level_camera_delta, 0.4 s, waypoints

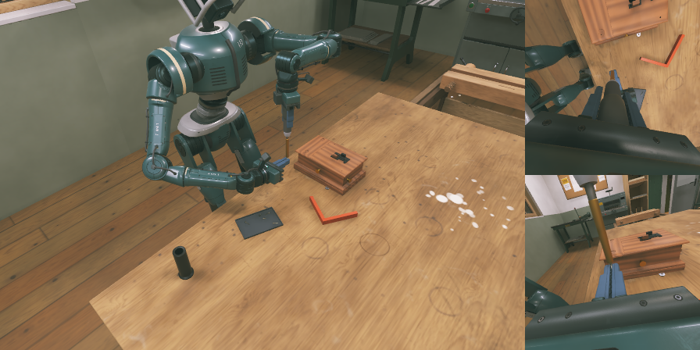R 52 782 1000, 69 13 71, 72 0 -70, 2. L 59 611 1007, 0 100 0, 28 0 -96, 35. Base. Camera 905, -3 65 76, 100 5 0

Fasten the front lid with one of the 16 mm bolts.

R500499500500500500498 L500507500500500500465 B500500500
